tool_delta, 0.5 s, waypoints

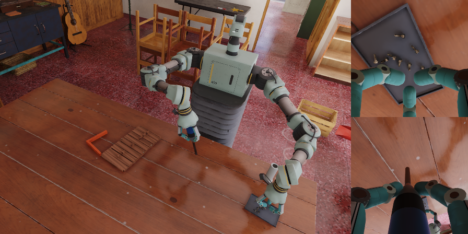R 141 774 790, 32 95 -6, 94 -31 16, 21, tips 0 -19 146, 15 8 146, -19 8 146. L 501 964 561, 0 100 0, 52 0 85, 15, tips 0 15 133, 14 -8 133, -14 -8 133. Base. Camera 997, 5 64 77, 100 -8 0

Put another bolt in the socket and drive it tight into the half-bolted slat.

R500500499500500500485t498521488i481489488m528481479 L499498519500500502499t500500500i501499501m500500500 B500500500
